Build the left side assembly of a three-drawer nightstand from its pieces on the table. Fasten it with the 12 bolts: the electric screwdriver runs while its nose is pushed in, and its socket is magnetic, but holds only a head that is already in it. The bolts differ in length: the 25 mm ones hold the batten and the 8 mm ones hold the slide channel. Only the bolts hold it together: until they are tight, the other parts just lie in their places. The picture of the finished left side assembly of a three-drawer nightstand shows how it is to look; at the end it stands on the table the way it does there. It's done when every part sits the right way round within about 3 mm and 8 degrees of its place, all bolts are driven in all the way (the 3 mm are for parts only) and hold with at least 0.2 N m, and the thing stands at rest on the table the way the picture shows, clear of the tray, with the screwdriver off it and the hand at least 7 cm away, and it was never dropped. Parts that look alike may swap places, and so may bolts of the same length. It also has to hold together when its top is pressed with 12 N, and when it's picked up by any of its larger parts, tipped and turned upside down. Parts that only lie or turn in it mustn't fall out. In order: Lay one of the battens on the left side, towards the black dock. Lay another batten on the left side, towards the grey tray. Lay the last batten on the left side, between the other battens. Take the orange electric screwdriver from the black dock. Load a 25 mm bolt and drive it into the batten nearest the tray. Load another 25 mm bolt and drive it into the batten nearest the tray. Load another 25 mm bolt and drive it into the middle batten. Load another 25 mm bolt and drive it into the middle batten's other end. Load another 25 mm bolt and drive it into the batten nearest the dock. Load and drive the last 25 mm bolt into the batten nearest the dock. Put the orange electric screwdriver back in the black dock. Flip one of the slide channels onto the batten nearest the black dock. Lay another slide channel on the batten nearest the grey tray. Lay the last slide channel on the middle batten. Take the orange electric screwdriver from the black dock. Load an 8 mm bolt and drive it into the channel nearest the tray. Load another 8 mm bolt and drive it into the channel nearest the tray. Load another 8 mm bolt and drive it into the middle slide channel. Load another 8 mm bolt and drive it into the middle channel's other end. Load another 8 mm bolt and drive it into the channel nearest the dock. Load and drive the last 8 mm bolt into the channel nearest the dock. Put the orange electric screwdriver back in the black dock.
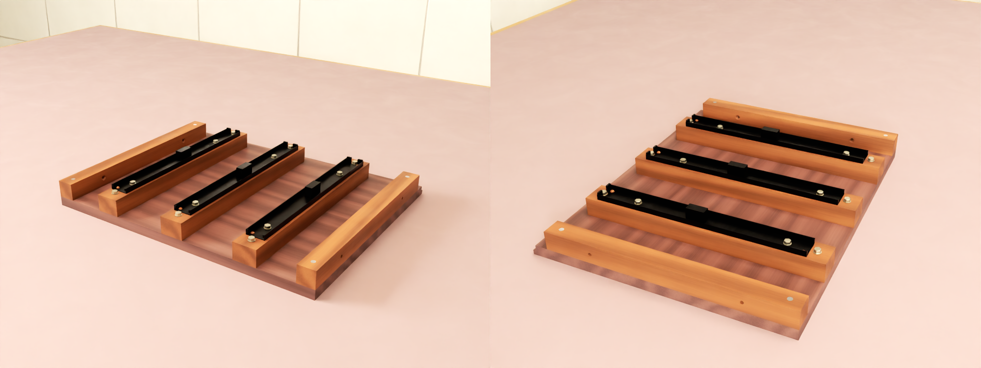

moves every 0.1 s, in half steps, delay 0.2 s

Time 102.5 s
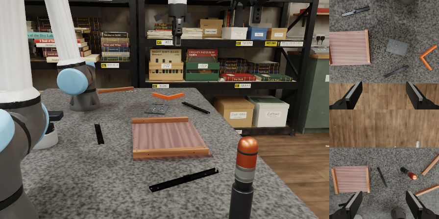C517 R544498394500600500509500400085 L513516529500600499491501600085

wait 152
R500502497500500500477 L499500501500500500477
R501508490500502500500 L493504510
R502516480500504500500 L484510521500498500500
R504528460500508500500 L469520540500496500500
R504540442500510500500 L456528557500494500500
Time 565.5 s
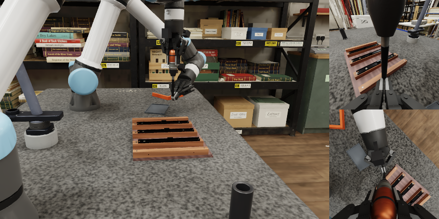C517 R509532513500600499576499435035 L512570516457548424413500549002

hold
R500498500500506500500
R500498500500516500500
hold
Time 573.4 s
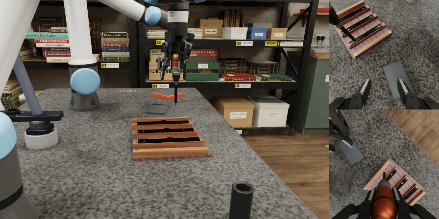C517 R512534495500600500572500430035 L504553542485594471413501549063

R515510403497536500500 L487486520525500487500
R515510403497536500500 L493494510514500494500
R515510403499536499500
R512510403499534499500
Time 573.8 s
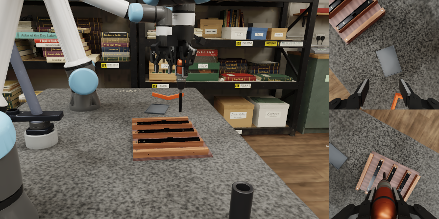C517 R516537473500600500550500413035 L499547550499600497413501550062

R514510404500534500500
R512514419499532501500
R509522443499528501500
R506524467497520500500
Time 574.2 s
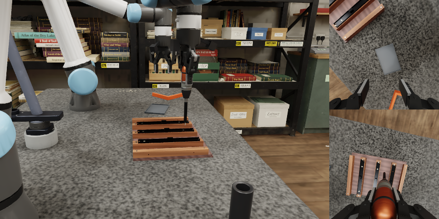C517 R519540453500600500526500403035 L499547550500600499413501550062

R504522487499512499500
R500514497499506499500
hold
hold
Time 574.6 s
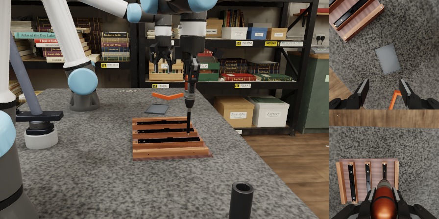C517 R521545444500600499510499400035 L499547550500600499413501550062

hold
hold
hold
hold
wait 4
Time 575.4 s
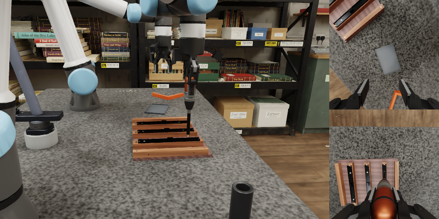C517 R520546444500600499509499400035 L499547550500600499413501550062

hold
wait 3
R500502500
R501508501
R500510500
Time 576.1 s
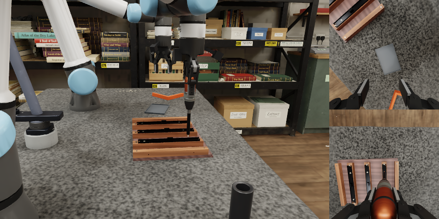C517 R520546444500600499509499400035 L499547550500600499413501550062

R500508500
R501506499 L500498500
R500506500
R500504500
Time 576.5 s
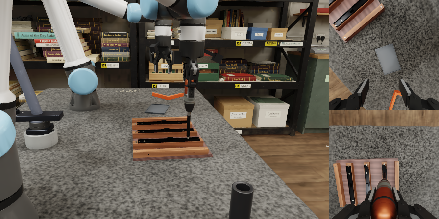C517 R521548444500600499509499400035 L499547550500600499413501550062

R500502500
R500502500
hold
hold
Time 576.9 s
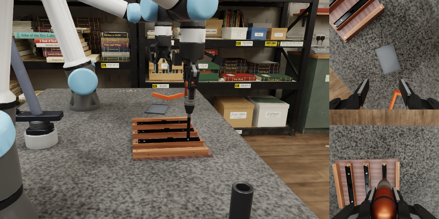C517 R521549444500600499509499400035 L499547550500600499413501550062

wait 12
R500502500
R500506500
R499508499
R499510499
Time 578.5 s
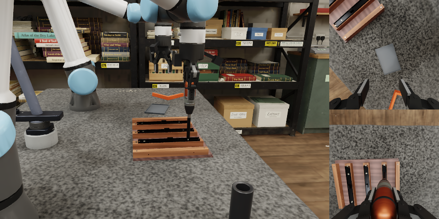C517 R521550444500600499509499400035 L499547550500600499413501550062

R499510499
R499508499
hold
R499508499
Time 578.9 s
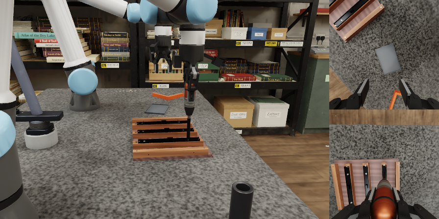C517 R521551444501600499509499400035 L499547550500600499413501550062

hold
hold
hold
hold
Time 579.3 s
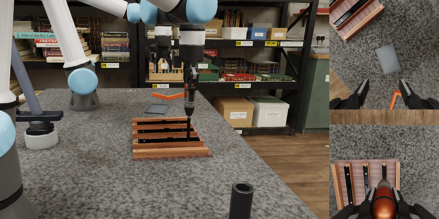C517 R521551444501600499509499400035 L499547550500600499413501550062

hold
R499508499
hold
R499510499
